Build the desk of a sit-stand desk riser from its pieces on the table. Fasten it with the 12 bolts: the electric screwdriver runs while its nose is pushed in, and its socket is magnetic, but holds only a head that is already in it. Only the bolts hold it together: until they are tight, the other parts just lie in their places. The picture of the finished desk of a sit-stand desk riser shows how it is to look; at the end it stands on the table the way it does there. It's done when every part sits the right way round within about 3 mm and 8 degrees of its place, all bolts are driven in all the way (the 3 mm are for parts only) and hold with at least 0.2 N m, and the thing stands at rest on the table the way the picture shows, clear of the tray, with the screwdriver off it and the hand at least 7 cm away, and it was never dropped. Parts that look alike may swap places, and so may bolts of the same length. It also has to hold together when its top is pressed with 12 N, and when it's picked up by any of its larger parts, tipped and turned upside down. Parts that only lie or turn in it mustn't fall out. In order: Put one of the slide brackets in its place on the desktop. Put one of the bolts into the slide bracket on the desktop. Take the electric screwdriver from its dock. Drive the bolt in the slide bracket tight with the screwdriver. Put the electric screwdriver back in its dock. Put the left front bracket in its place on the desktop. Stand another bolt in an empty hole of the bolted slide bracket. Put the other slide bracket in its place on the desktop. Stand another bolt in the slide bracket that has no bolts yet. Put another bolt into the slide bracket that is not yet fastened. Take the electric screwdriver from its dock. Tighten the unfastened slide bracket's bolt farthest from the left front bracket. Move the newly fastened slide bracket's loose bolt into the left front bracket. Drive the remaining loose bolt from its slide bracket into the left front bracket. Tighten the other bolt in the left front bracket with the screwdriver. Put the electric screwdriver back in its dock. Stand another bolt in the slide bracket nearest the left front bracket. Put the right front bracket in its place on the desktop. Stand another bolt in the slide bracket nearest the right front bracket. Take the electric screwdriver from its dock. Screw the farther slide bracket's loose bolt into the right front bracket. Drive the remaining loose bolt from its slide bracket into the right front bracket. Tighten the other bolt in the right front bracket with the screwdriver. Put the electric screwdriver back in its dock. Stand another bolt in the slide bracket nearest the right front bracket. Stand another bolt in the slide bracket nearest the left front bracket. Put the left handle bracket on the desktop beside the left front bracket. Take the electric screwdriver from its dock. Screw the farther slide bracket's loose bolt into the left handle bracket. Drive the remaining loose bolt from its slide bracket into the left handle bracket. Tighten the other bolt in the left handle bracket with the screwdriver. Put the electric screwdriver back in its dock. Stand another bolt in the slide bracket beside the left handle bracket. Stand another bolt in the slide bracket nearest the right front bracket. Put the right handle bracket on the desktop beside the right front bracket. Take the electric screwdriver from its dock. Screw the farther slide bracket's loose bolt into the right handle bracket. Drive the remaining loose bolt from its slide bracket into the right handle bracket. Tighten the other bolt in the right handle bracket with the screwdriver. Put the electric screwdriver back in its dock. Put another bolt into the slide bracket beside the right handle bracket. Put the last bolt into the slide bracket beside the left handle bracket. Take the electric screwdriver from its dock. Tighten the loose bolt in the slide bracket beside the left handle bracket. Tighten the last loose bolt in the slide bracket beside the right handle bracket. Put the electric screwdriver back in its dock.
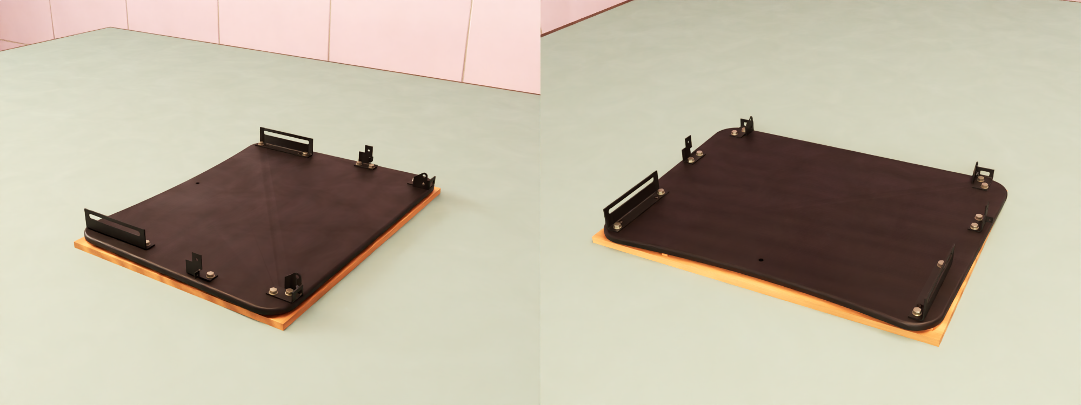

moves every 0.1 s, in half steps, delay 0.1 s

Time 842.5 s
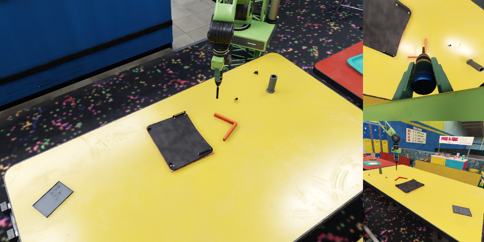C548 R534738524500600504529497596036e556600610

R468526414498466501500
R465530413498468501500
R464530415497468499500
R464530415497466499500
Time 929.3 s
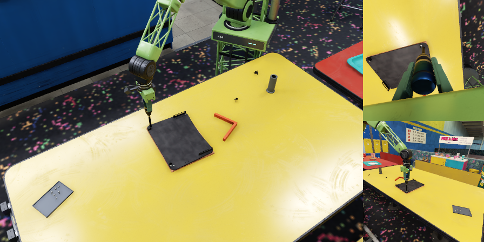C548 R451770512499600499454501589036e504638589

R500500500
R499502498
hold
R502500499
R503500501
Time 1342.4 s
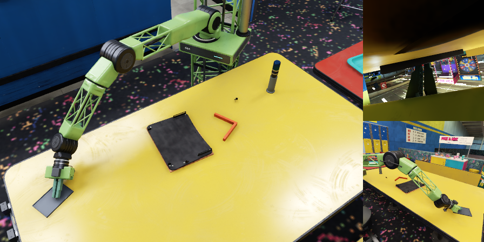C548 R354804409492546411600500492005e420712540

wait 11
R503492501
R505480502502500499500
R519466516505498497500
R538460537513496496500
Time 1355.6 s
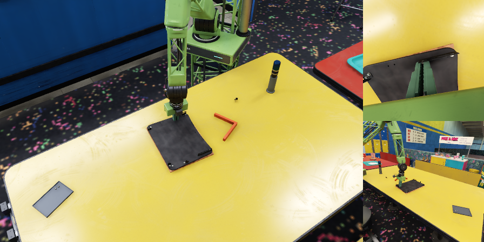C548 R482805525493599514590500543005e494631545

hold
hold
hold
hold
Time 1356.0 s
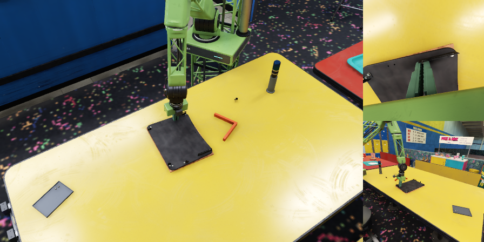C548 R482805525493599514590500543005e494631545

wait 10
R501500497500500500514
R501500497500500500504
R499502498
hold
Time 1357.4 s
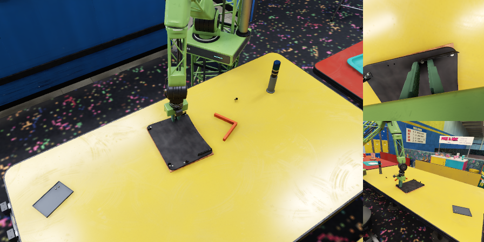C548 R482805525493599515590500543016e494631544

R500500500
hold
hold
hold
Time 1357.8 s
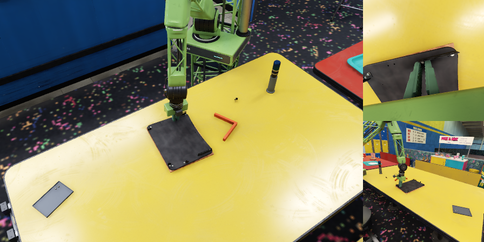C548 R482805525493599514590500543010e494631544

hold
hold
hold
hold
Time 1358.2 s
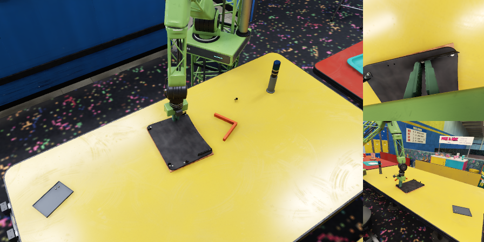C548 R482805524493599514590500543010e494631544

hold
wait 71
R500496500
R500482500
R500466500
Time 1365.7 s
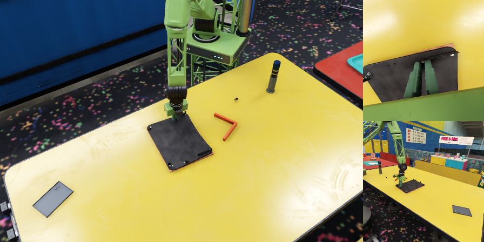C548 R482805524493599515590500543010e494631545

R498448501
R498436501
R500430500
R502434499
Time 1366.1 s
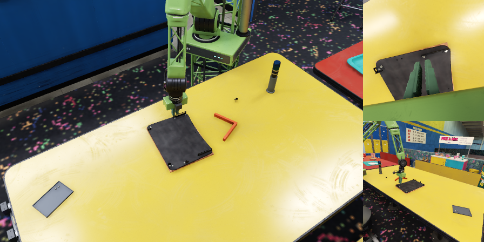C548 R482793525493599514590500543010e496623552

R502448499
R503466501
hold
R500496500
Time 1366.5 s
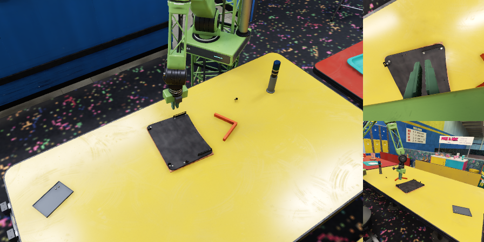C548 R482783524493599514590500543010e498615560

hold
hold
hold
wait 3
B497501500
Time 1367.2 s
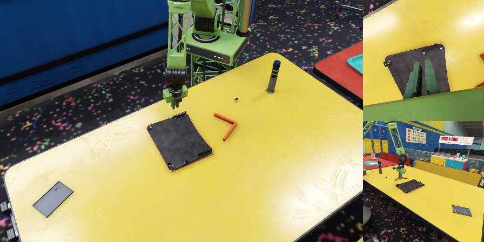C548 R482783524493599514590500543010e498614560

B491505501
B481511502
B471516503
B463521503
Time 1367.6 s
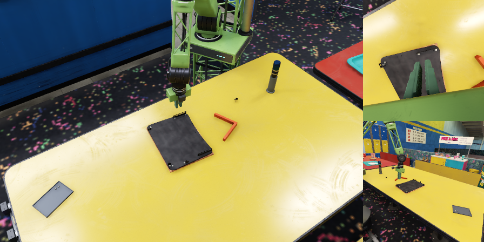C548 R488783528493599515590500543010e502614562

B457525504
B451528504
B446531505
B443534505
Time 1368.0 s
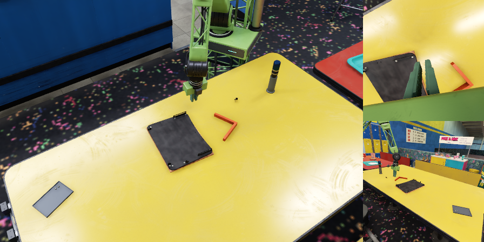C548 R509783539493599514590500544010e522614573

B442534505
B442534505
B444534505
B448532505
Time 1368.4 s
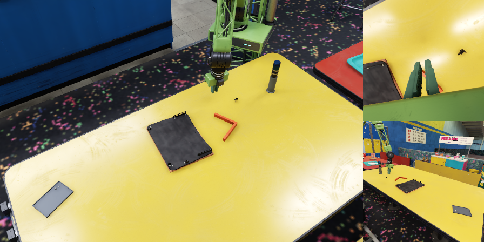C548 R536783554492599514589500546010e548614588

B453529505
B458525504
B465521503
B474517502
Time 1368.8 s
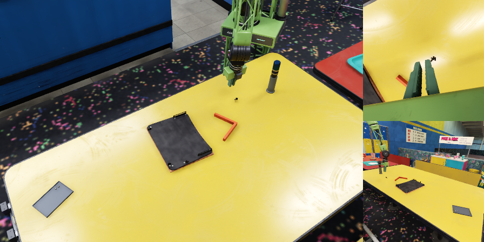C548 R558783566492599514588500547010e571614601

B483511502
B492505501
hold
hold
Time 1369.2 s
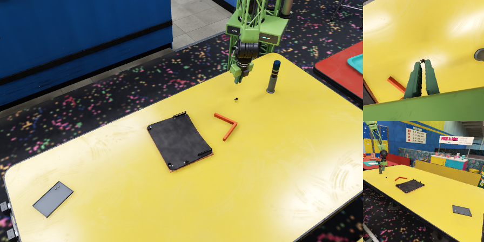C548 R566783569492599514588500547010e580614606

hold
hold
hold
hold
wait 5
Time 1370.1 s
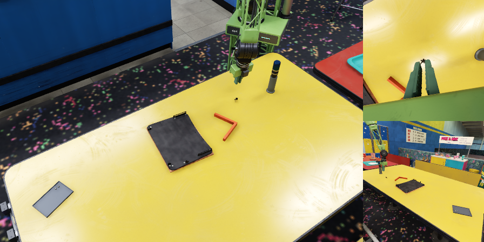C548 R565783569492599514588500547010e580614606

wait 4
R499492498502494499500
R499484498502488499506
R500478496504480498500
R500474496507472497500
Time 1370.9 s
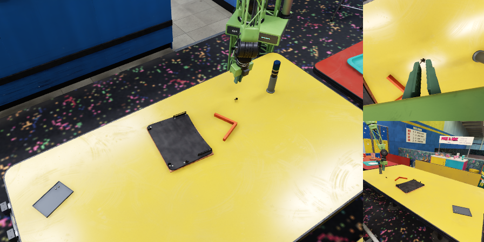C548 R565781569492599515585499553017e580614607

R500474496511466495500
R498474496511464495500
R499478494513464494500
R499480494512466492503
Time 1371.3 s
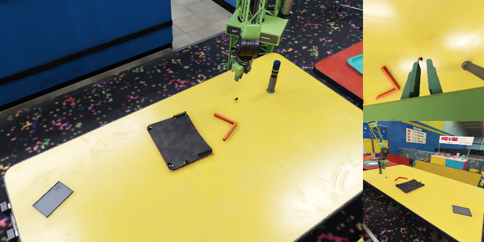C548 R565775568491598520569492572016e581611609

R499482494512466492500
R500484496514466491500
R499486494514466491500
R499490494513466489504
